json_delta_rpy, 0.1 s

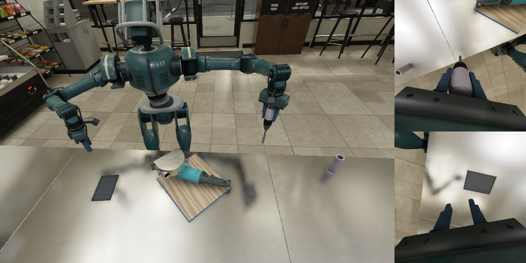R 399 -330 981, 1 0 -100, 94 33 1, 40. L 462 530 1081, 1 0 -100, -75 -66 0, 38. Base. Camera 1100 153 1618, -74 5 -67, 12 99 -6

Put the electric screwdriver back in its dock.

{"left": {"grip": 0.00}, "base": {"forward": 2.9, "left": 14.2, "turn_left": -0.3}}
